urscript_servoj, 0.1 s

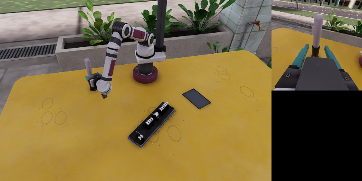R joints 40 52 97 -87 106 120, 111 -344 143, -89 -28 -35, -30 95 0, 58. Camera 1053 -237 860, -73 11 -68, 18 98 -2
servoj([0.6968, 0.9060, 1.6857, -1.5105, 1.8557, 2.0956])
rq_move(72)

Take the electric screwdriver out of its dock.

servoj([0.7287, 0.8917, 1.7212, -1.5210, 1.8199, 2.1199])
rq_move(116)
